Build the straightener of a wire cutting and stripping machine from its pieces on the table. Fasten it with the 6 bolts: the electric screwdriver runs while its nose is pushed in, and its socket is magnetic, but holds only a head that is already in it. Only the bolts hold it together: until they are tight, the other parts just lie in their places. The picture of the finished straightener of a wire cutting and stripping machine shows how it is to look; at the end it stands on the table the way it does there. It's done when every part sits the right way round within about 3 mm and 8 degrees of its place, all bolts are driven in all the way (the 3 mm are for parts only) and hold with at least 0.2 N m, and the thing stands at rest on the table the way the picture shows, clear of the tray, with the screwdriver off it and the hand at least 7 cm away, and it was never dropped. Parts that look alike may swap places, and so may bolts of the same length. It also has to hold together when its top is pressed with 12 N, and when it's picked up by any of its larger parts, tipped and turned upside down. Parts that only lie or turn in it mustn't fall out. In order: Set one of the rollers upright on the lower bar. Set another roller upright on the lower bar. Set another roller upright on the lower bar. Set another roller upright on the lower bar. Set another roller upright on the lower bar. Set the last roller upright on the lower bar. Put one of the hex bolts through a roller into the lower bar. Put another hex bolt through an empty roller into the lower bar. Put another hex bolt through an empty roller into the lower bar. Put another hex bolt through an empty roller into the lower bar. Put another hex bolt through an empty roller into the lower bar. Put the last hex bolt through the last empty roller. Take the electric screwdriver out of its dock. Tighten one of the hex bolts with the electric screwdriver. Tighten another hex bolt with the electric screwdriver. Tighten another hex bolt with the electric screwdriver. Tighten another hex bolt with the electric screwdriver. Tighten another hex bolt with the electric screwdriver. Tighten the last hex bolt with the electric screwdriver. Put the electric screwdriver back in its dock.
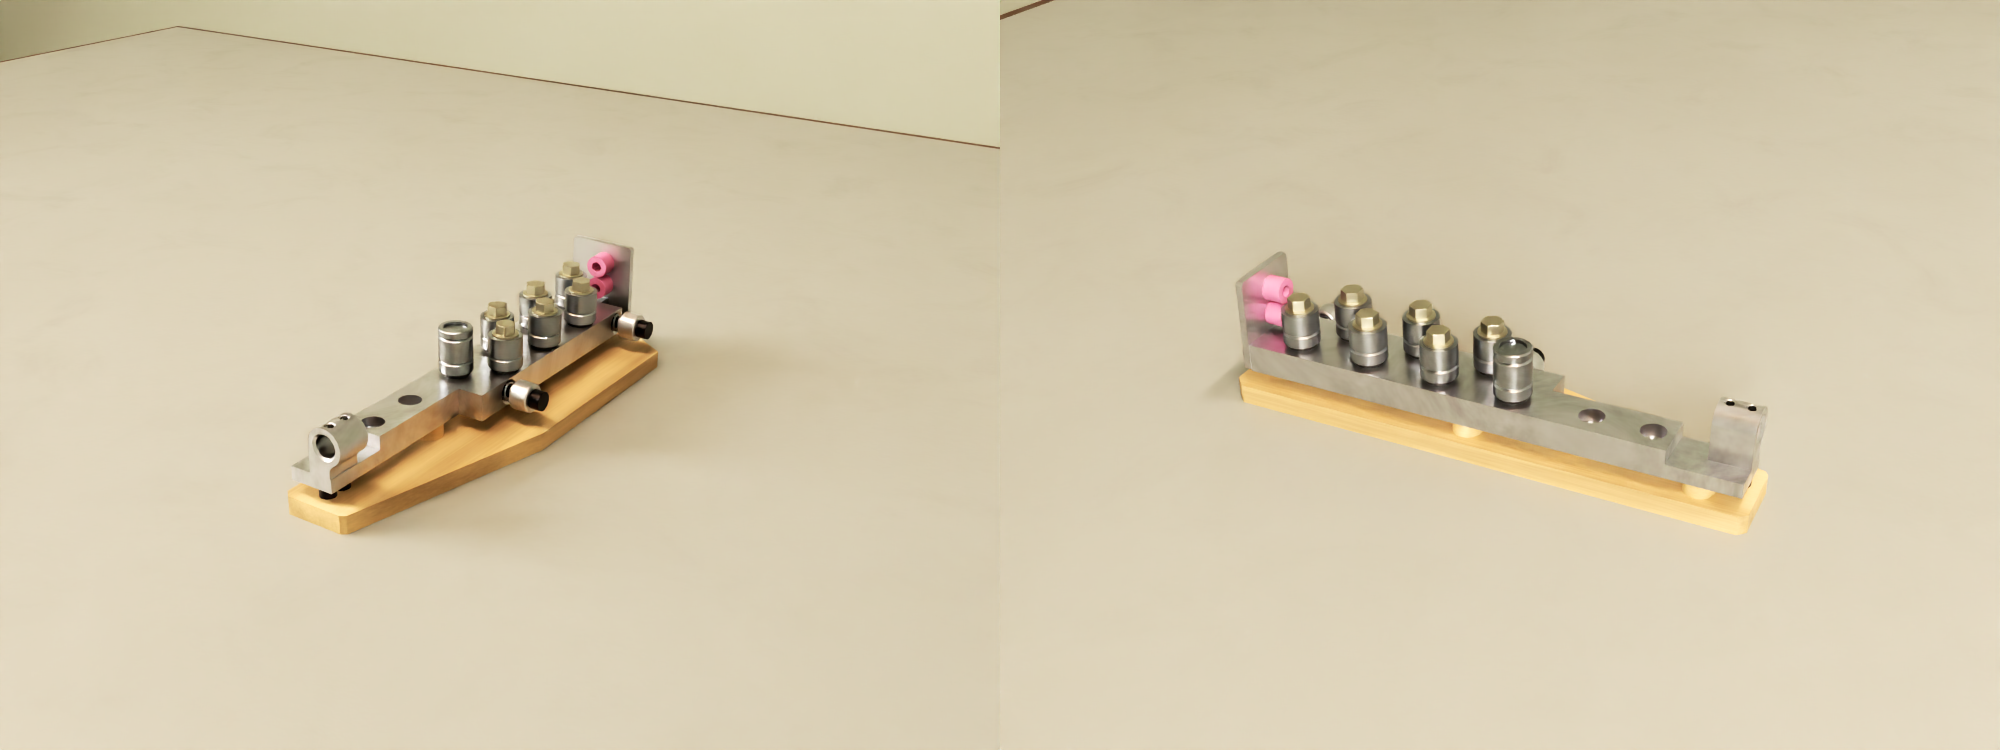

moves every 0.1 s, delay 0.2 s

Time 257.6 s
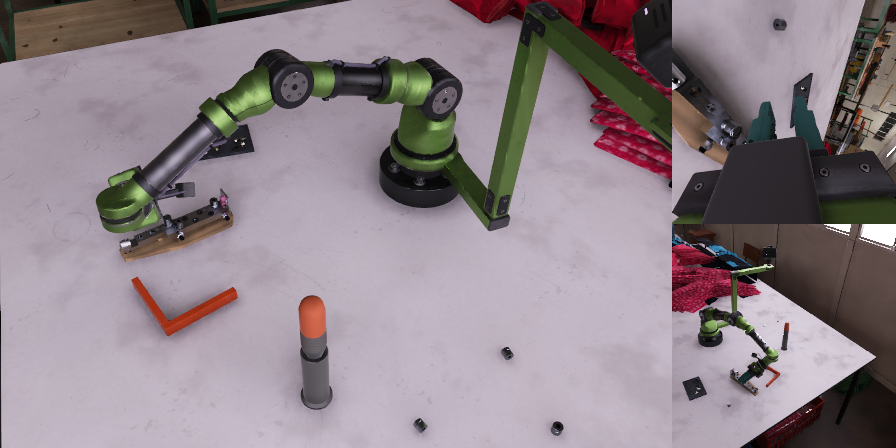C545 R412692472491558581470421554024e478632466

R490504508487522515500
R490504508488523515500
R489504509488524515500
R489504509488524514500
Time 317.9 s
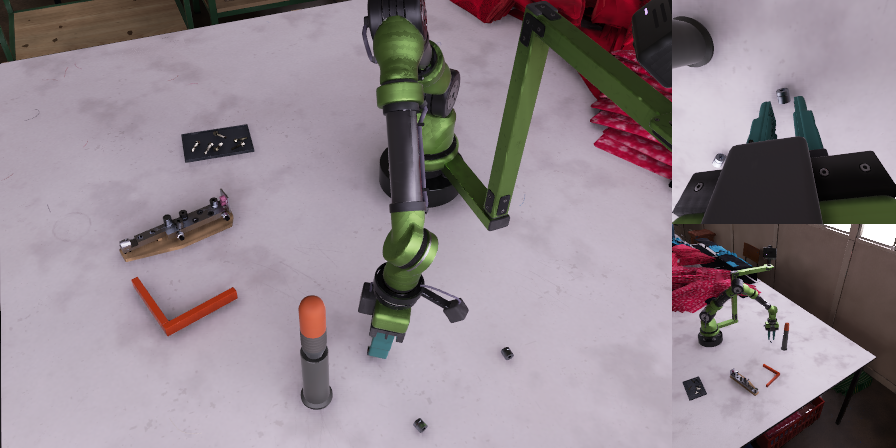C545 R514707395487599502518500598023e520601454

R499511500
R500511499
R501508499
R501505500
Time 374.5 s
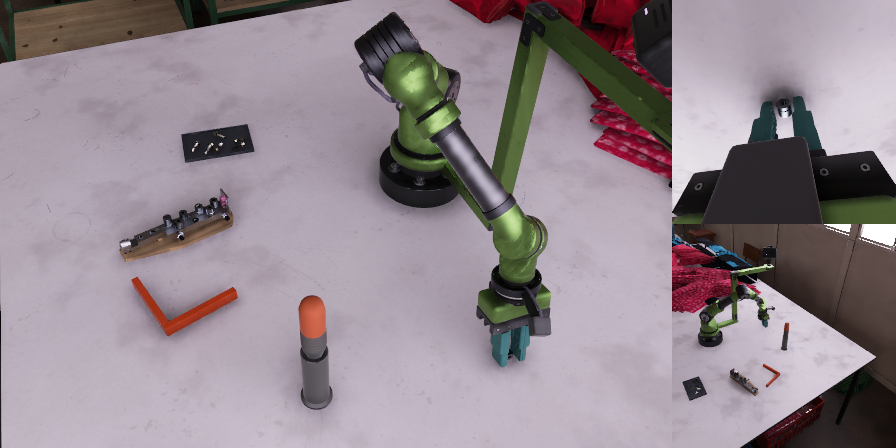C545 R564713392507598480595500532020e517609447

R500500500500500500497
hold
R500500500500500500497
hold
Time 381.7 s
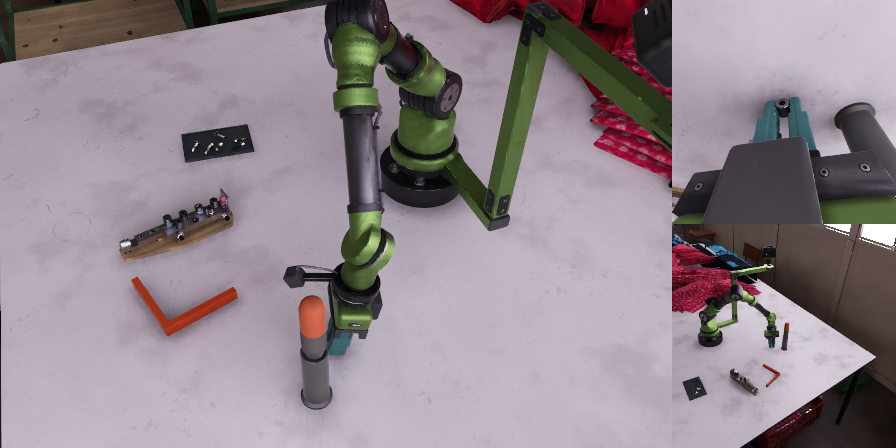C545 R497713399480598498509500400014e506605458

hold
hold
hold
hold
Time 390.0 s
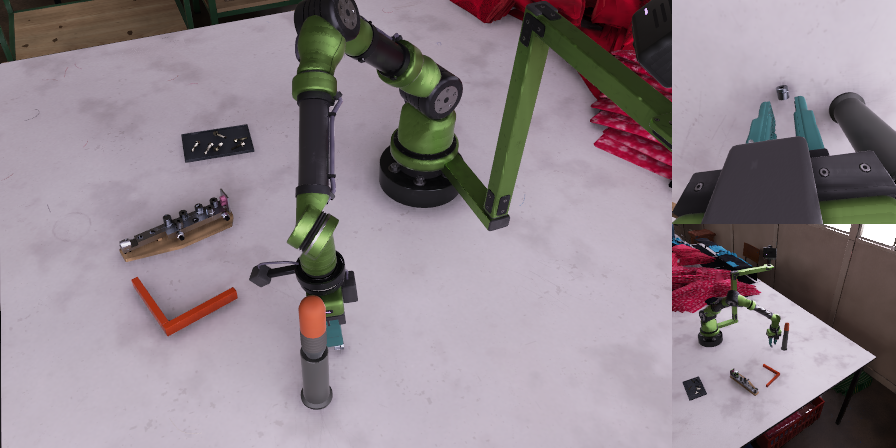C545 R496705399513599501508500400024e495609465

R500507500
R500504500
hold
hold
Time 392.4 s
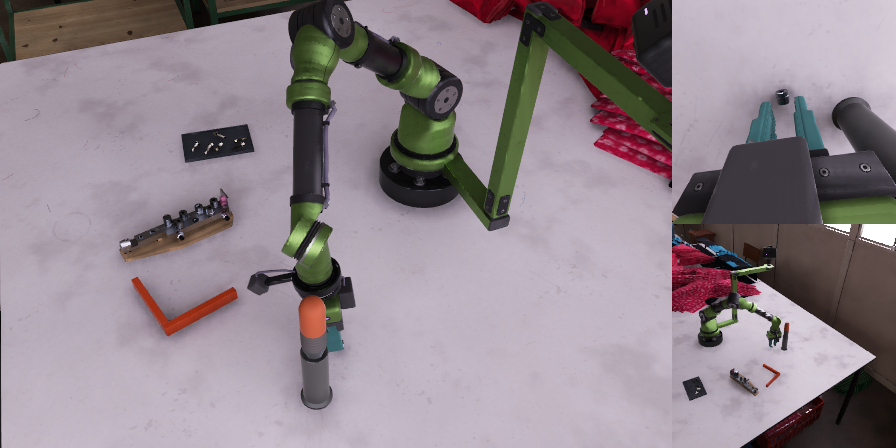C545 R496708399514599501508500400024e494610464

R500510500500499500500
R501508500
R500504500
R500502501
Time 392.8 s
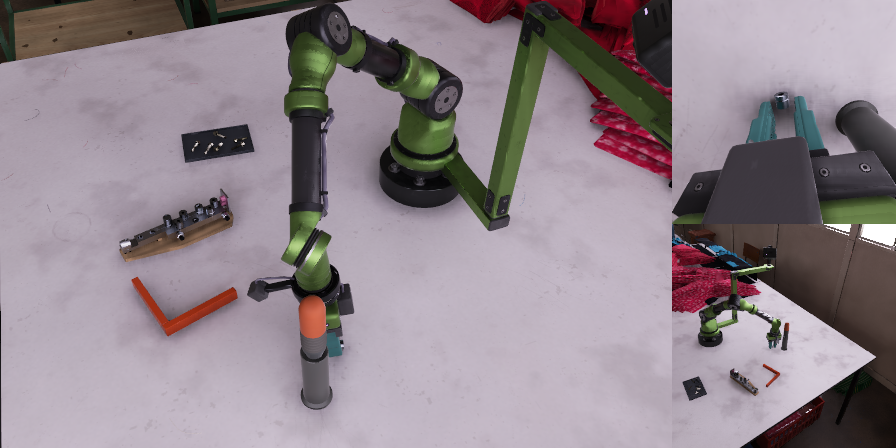C545 R496712399514599501509500400024e493612463

R500501501500500500497
R500500500
hold
hold
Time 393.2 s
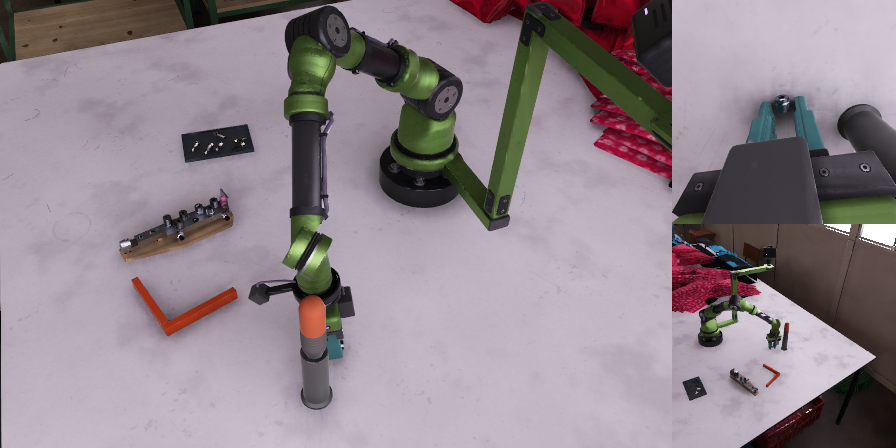C545 R496713399514599501509500400024e493613463

hold
R500500500500500500497
hold
R500500500500500500497
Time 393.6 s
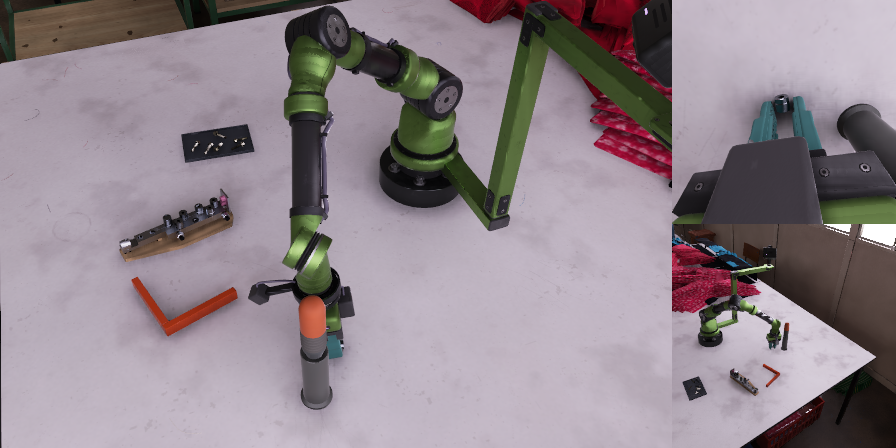C545 R496713399514599501509500400018e493613463

hold
R500500500500500500497
hold
R500500500500500500497
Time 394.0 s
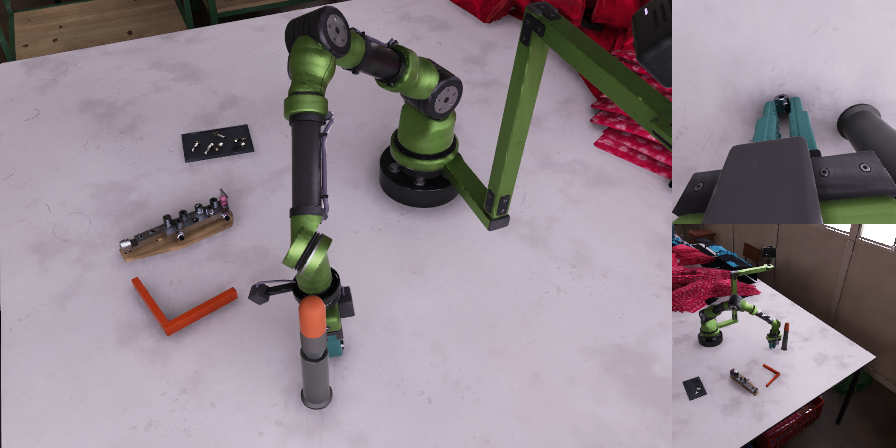C545 R496713399514599501509500400014e493613463

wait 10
R500499500
R500496500
R500493501
R499488501
R496485502500501502500
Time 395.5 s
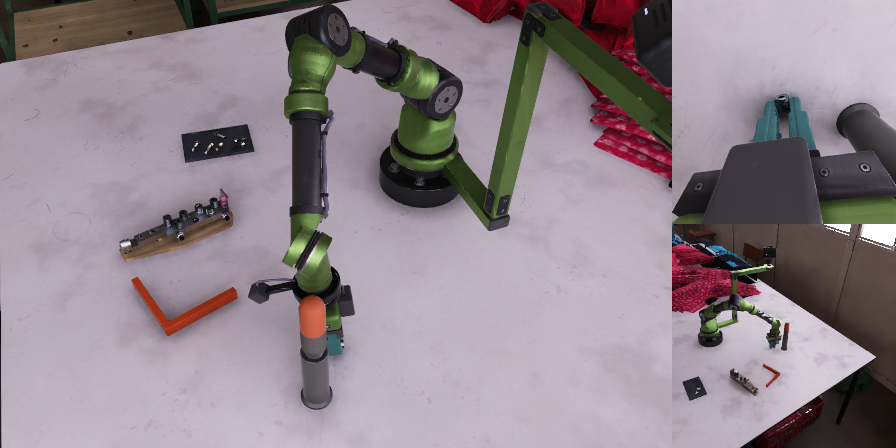C545 R496712399514599501509500400014e493612463

R491485506499504505500
R485487513499507509500
R477487520500510513500
R471486527501512518500
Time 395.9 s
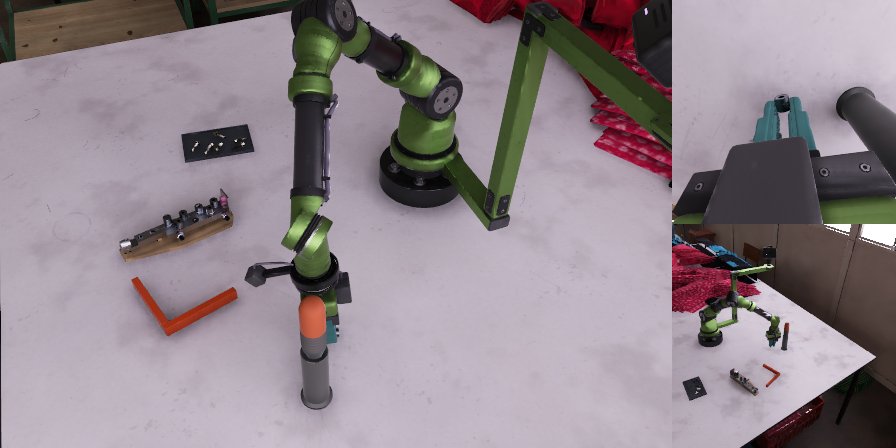C545 R493706401508600500505500400014e495608466

R469485533501514521500
R468485536502516523500
R467487536504517524500
R466488536506517524500
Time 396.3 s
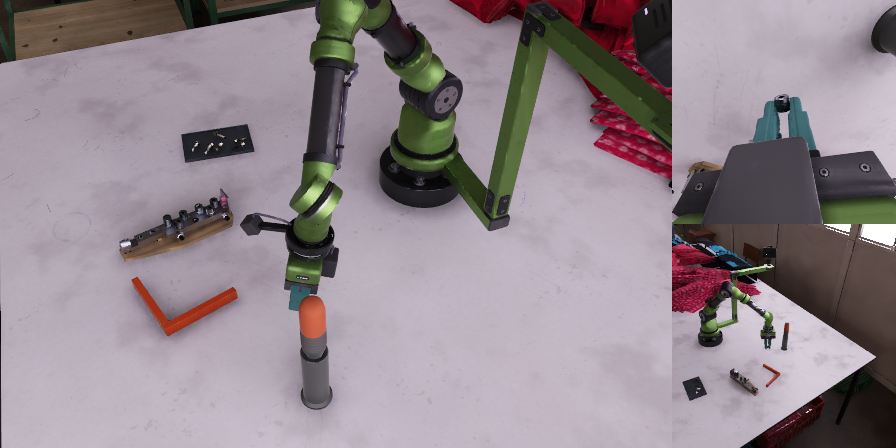C545 R479699416476597504482500402014e508595473

R466489536508518524500
R466491537510518524500
R465493536512518524500
R464494536513518523500e492515478
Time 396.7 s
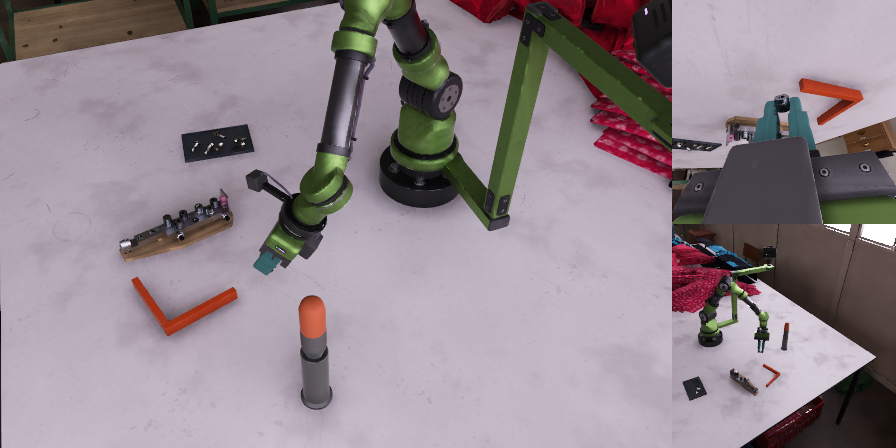C545 R467695430451584521460500408014e514593472

R465496536514517522500
R465498536516517520500
R465500536517517519500
R465501536517517518500
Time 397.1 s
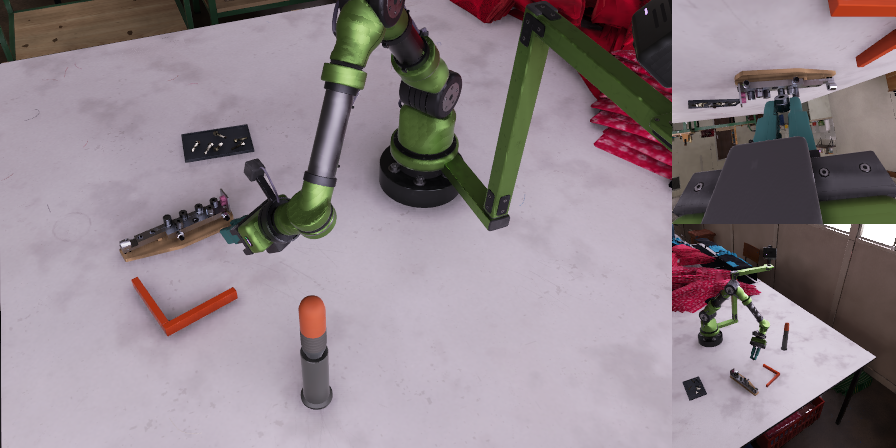C545 R452693447436558551438500422014e512598463

R468502535516515516500
R473504531515513512500
R480506524512510509500
R487509516508506506500
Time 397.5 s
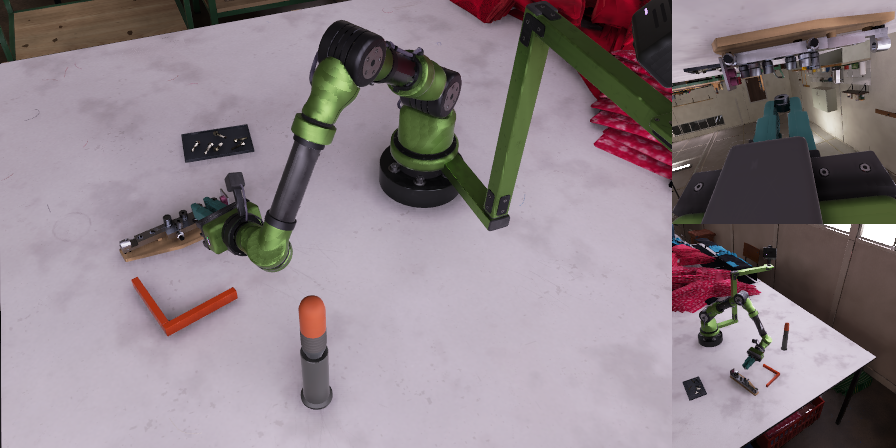C545 R437693462442526577420500440014e504613451

R493513508504503503500
R497515503
R500512500
R500508499
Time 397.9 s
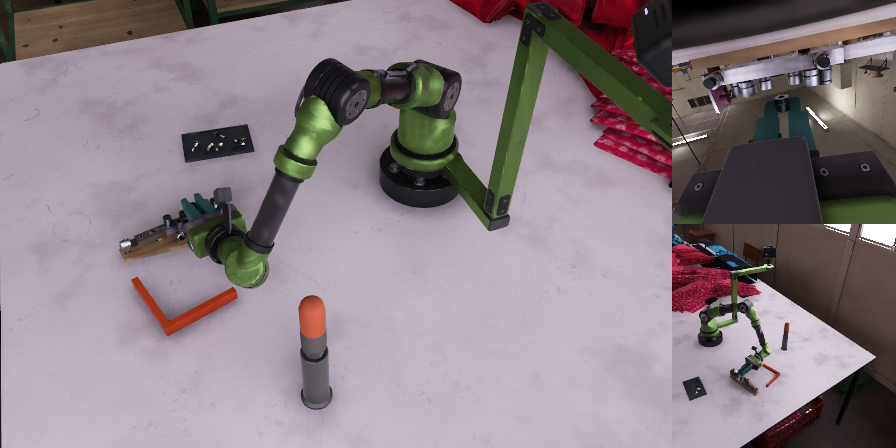C545 R432698469447514584415500447014e499625446

hold
hold
hold
hold
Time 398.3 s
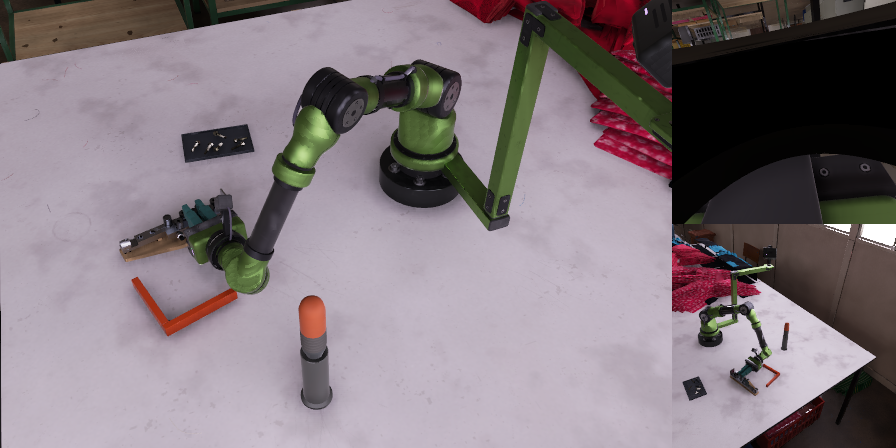C545 R432701468447514584415500447014e498628445

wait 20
R501501500
R501502500501500500500
R500503499
R500503499501500500500
R500504500
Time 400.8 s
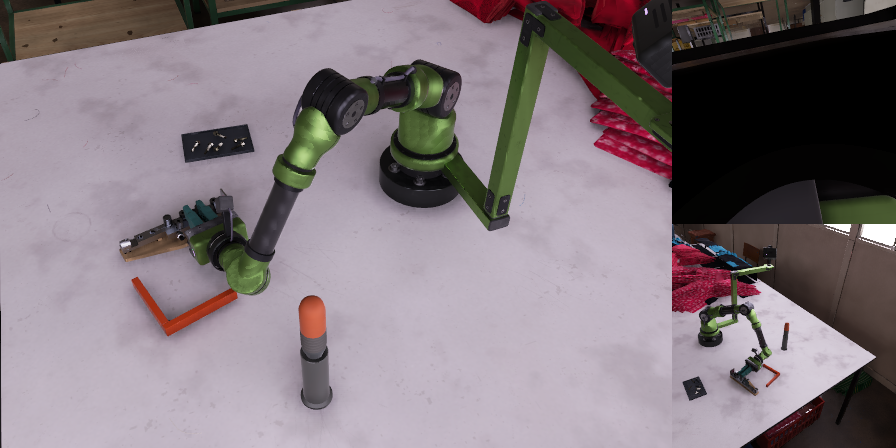C545 R432701468447513584416501447014e498628445

R500503500501500500500
R500502500501500500504
hold
hold
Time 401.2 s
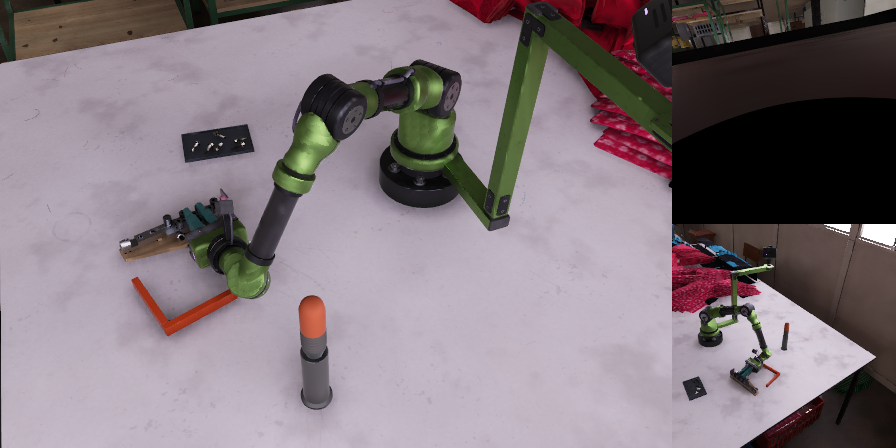C545 R432702468447512584415501447014e498630444

hold
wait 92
R501499499
R501496498
R502492496
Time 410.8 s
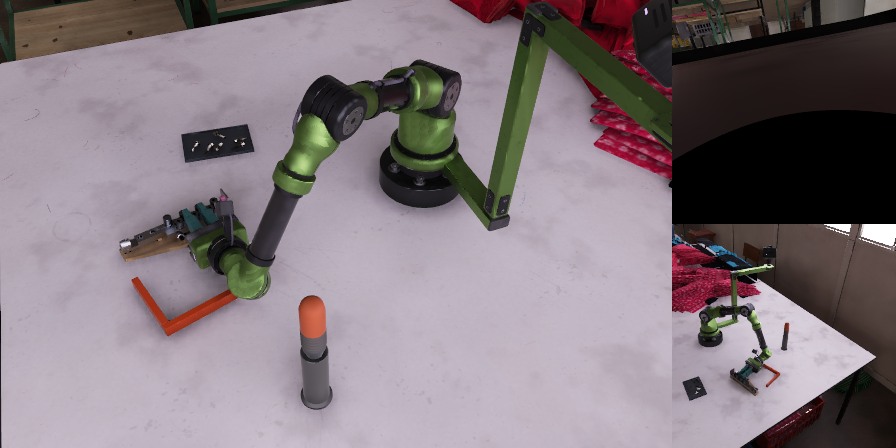C545 R432703468447512584416502447018e498630444

R503488495e502491503
R503486498498502499500
R500486505495504498500
R498488514491507495500
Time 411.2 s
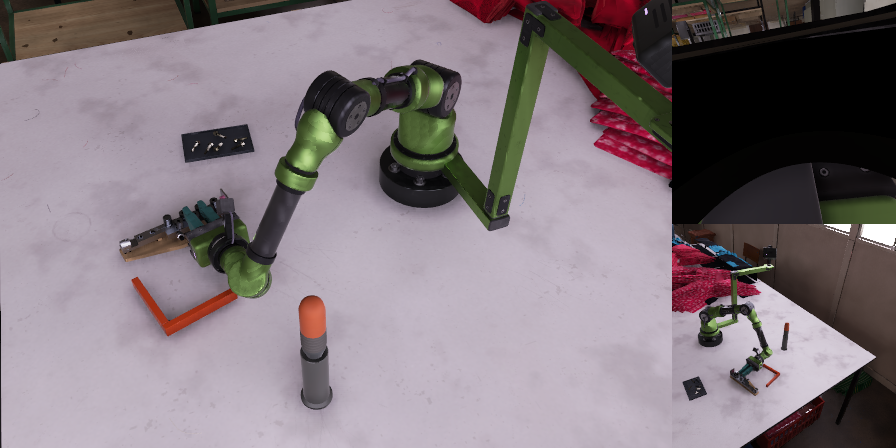C545 R433699467447512584416502447018e499628444

R497491524486510492500
R495494532482513491500
R494496537480515491500
R495498540478516492500
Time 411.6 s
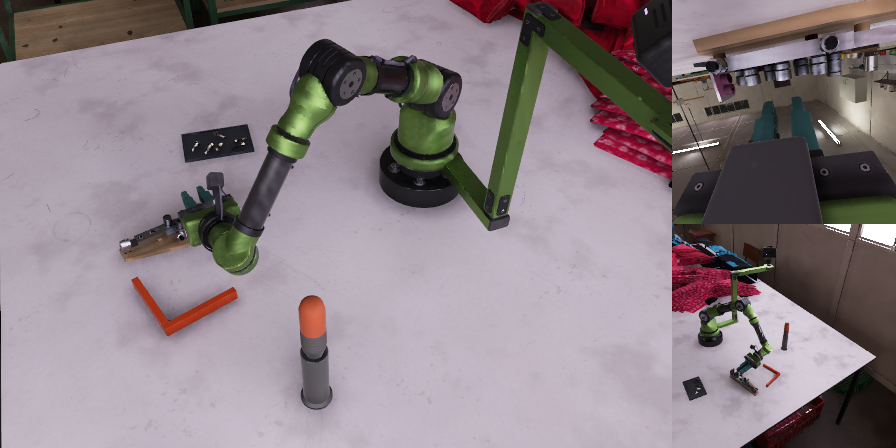C545 R433694472457527586411501455018e497618453

R495499539476516493500
R495501539476516494500
R494504539476516496500
R494505540475516497500
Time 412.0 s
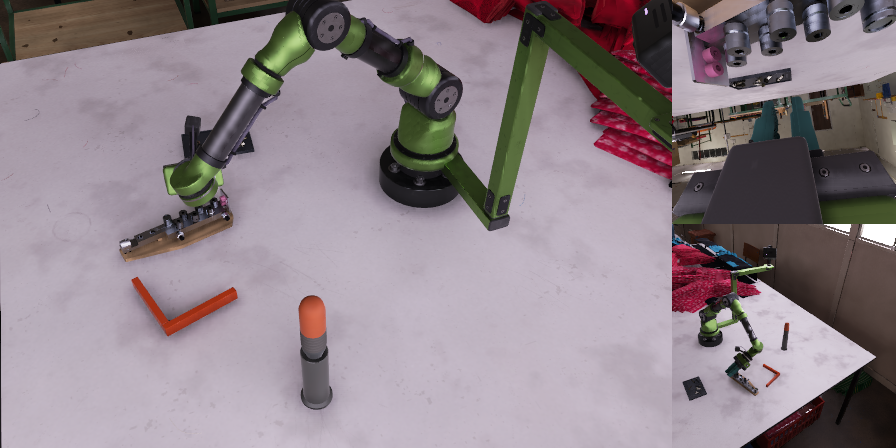C545 R431693489482559579403500477018e492607472

R493505539475516499500
R493506539475516500500
R494508540476515502500
R495511540476515503500
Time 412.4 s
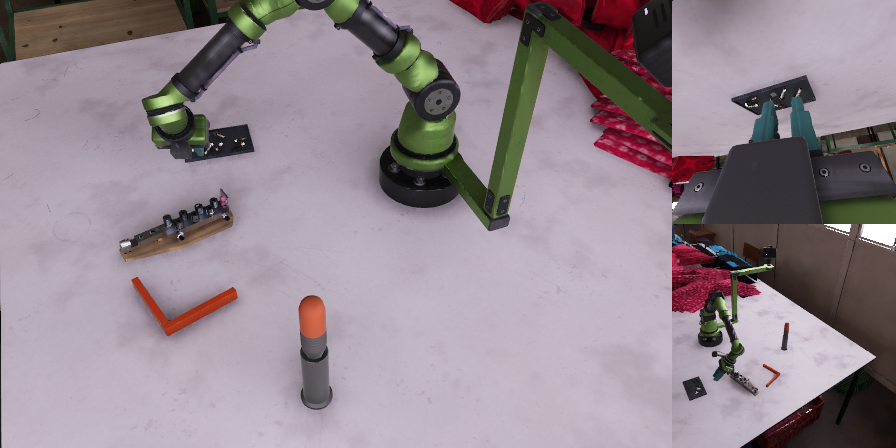C545 R428695506501584554400500501018e490602491

R496514540476515504500
R497514537479514505500
R497512530484511505500
R498512520489508504500
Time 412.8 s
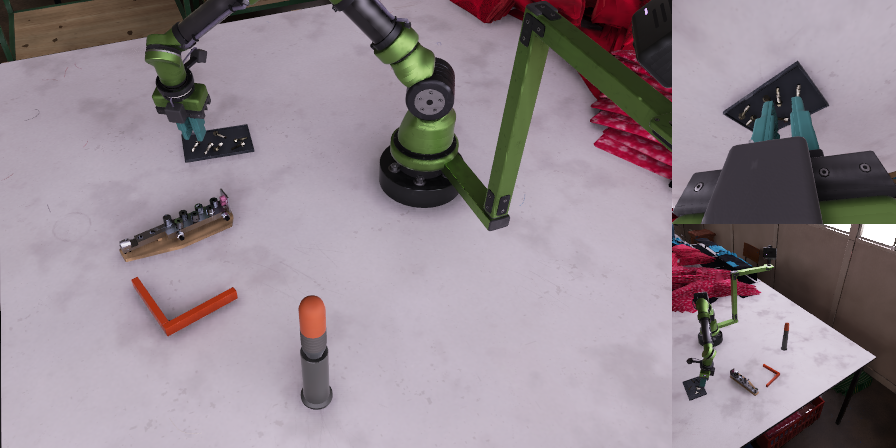C545 R427700524505598519403500524018e490603511

R498511512494504502500
R499510505497502501500
R500508502
R500505501
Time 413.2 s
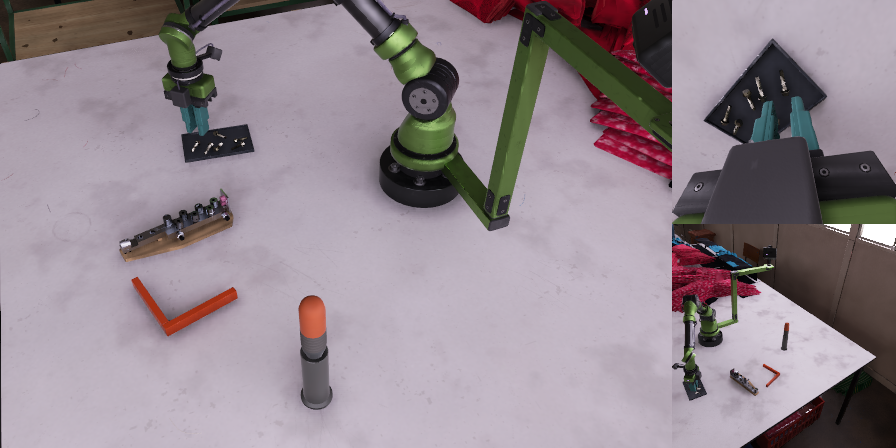C545 R426705533500600501407500536018e490606522

hold
R500500500
hold
hold
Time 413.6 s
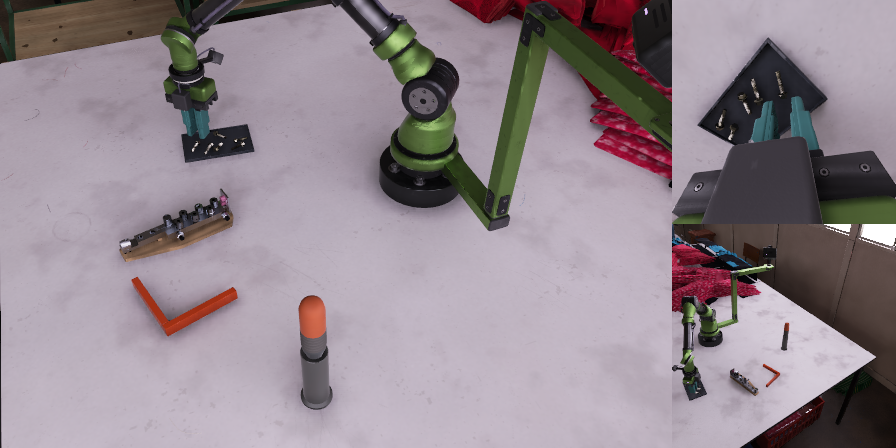C545 R425707534500600500407500537018e490607523

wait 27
R500502500
R499506500500499500500
R499509500
R499511500500499500500
R499510500
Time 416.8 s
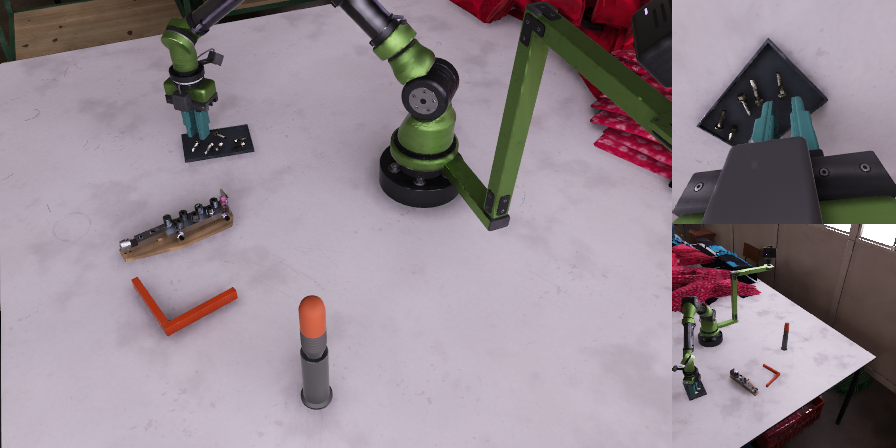C545 R425708534500600500407500537018e489607523

R500507500
R500503500
R500501500
R500500500501500500497
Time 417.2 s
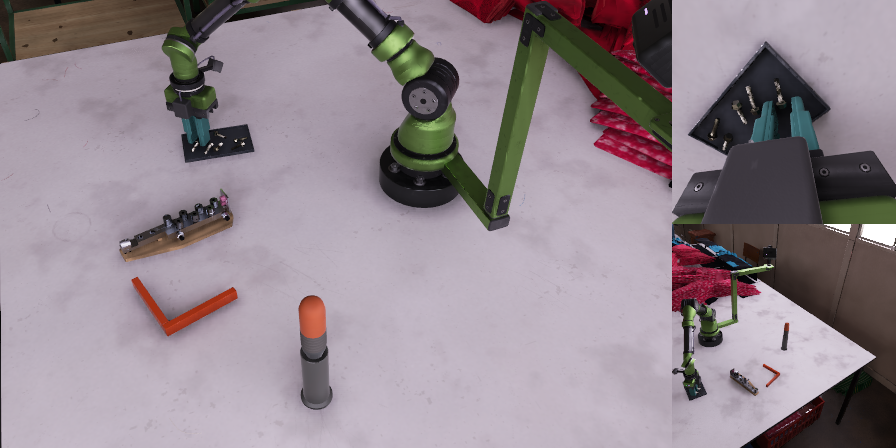C545 R425712534500600500407500536018e487609524

hold
R500500500500500500500
R500500500499500500497
hold
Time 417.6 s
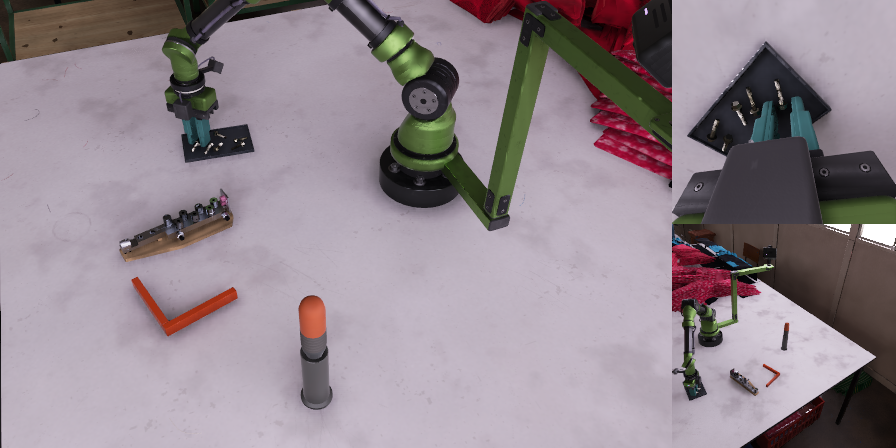C545 R425712534500600501407500536015e487609523

R500500500500500500497
hold
R500500500500500500497
hold
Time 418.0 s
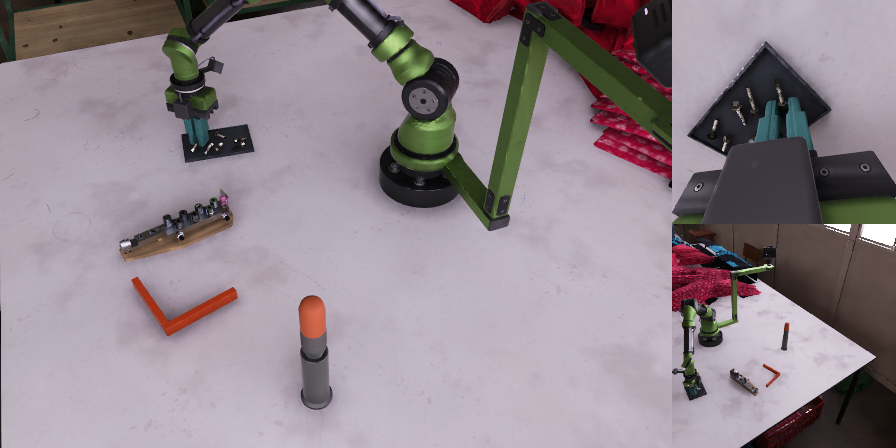C545 R425712534500600500407500536011e487609524

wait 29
R500499500
R500497500
R500493499
R500488499
R500485498500502499500
R500485495498506497500
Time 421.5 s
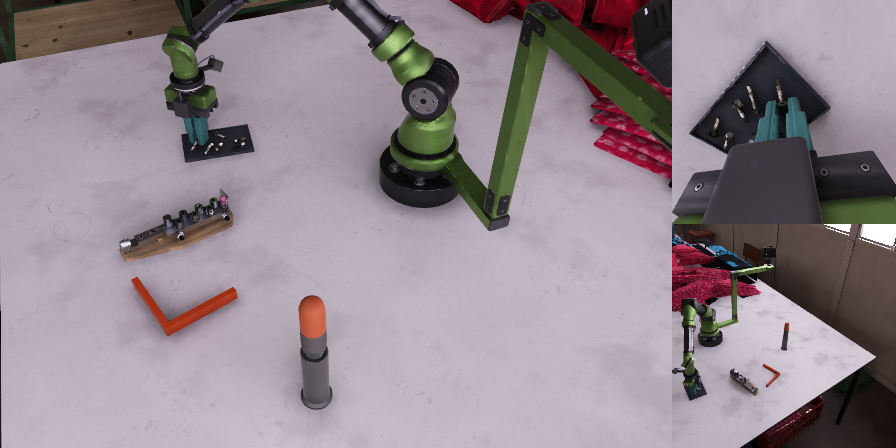C545 R425711534500600500407500536011e488608523

R501486489496511495500
R503487483494517493500
R505487478492522491500
R506487475491525488500
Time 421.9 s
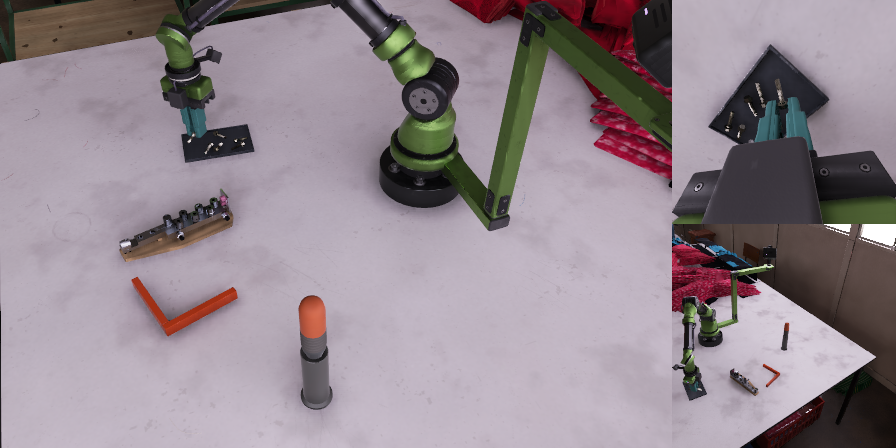C545 R425704531504600497410505544011e489607522

R506486473491526486500
R506487473491526486500
R507488473492526485500
R508489473493525483500
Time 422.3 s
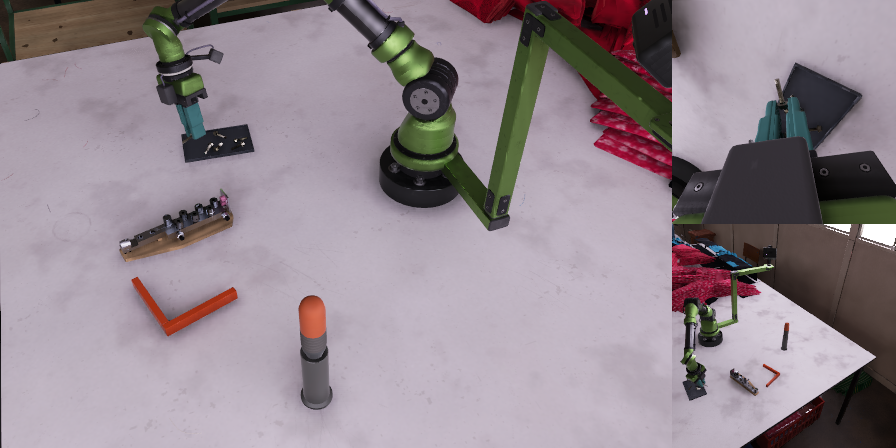C545 R427698521516597480434525571011e487608520

R507490474493525482500
R507491475493524482500
R507492475493523481500
R507492475493523480500
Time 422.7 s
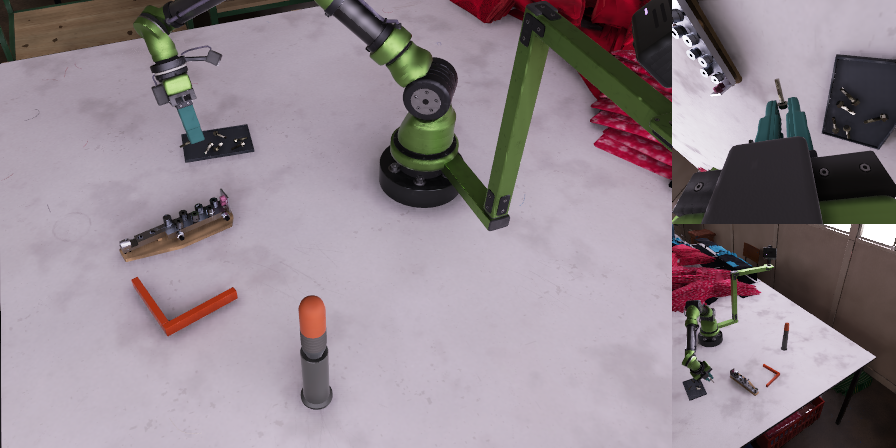C545 R430693509528588461474546585011e484611519

R508492476494522479500
R508493477494521478500
R507493477494521478500
R506493476494520477500
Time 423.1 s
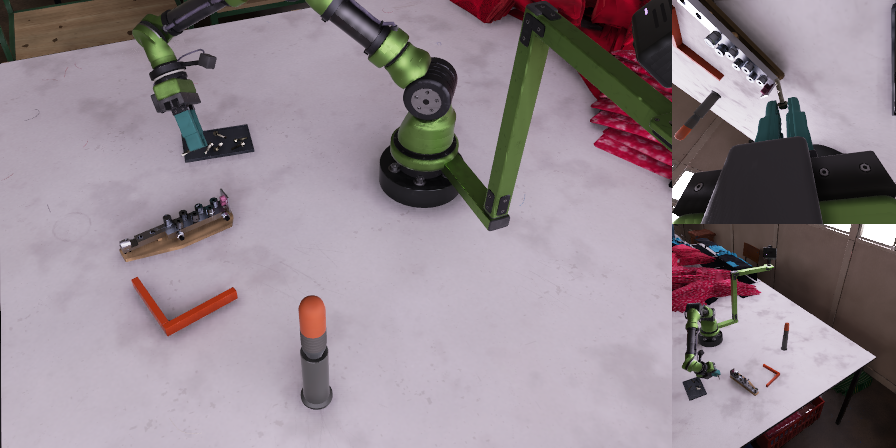C545 R433690498535573441519556581011e482613518

R506494476494518476500
R506497476494517475500
R506498476493517474500
R505499476493516474500
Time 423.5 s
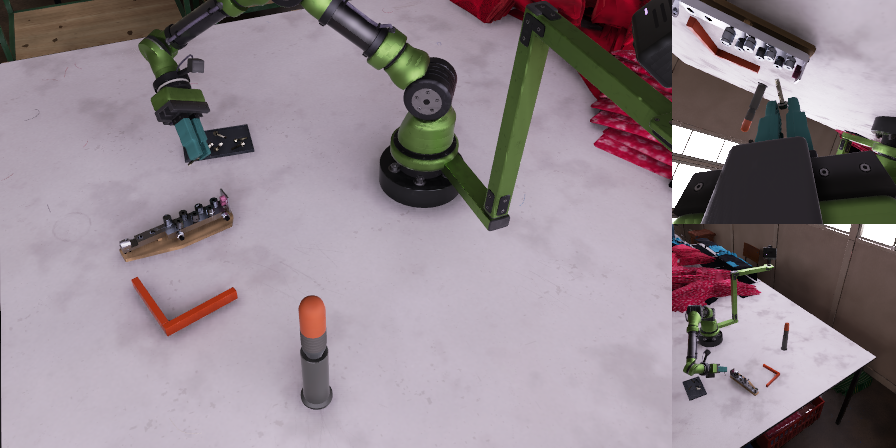C545 R436687488537554424560548564011e480616518

R505499477493514474500
R505500478493512475500
R505502482494510477500
R504504486495507482500
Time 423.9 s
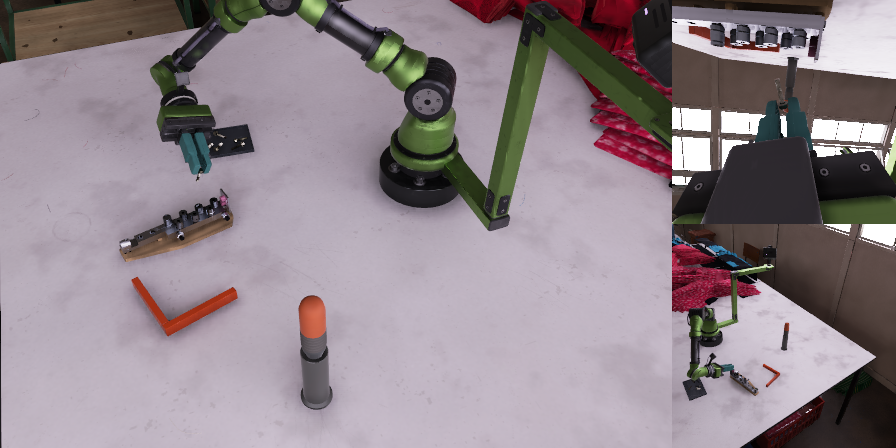C545 R438686477534530411587524542011e477619516

R503507491497504488500
R502511495498502494500
R501513499
R500510500
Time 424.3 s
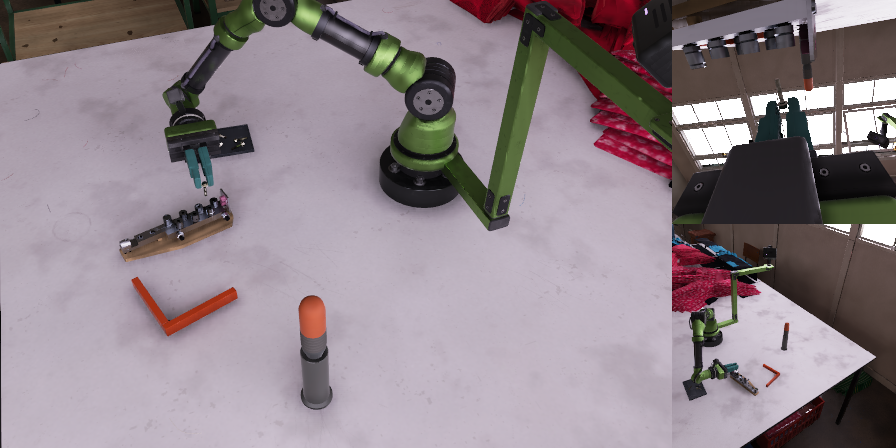C545 R440688471530514406595502530011e475623515

R500507500
hold
hold
hold
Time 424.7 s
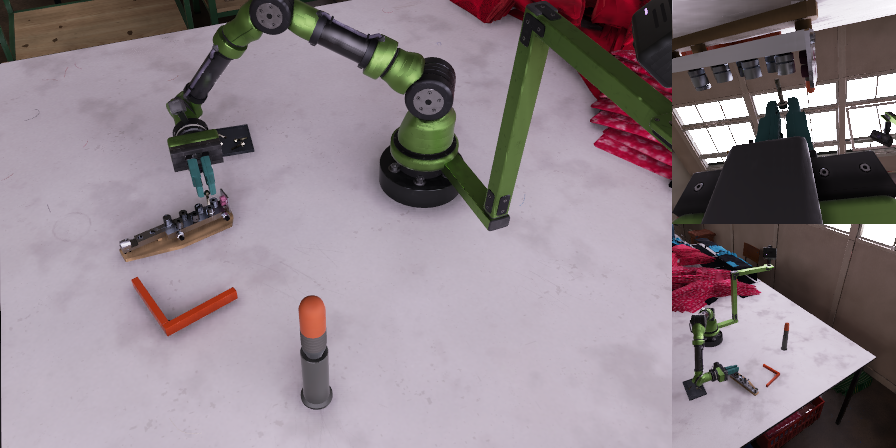C545 R440693470530513405595500530011e473626515

hold
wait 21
R500501499501500498500
R499502499501500497500
R499502499
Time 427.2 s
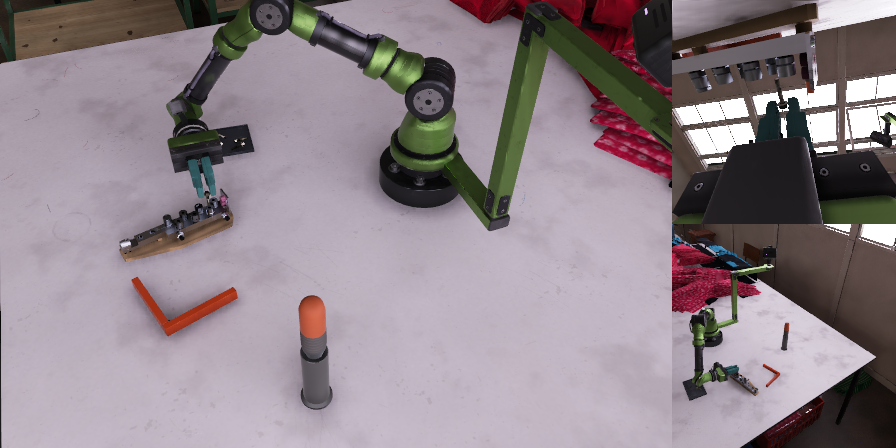C545 R440693470530513405595500530011e473626515

R500503500
R501504500
R500504500
hold
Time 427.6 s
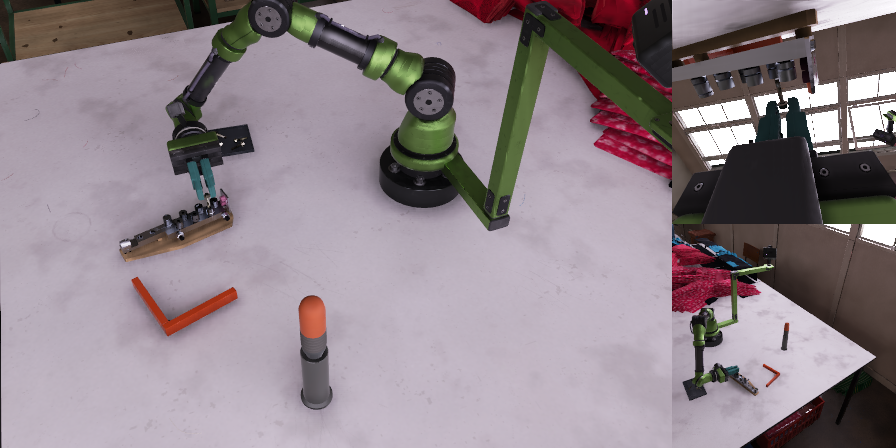C545 R440694470530513405595498530011e473627515

R499502500
hold
hold
hold
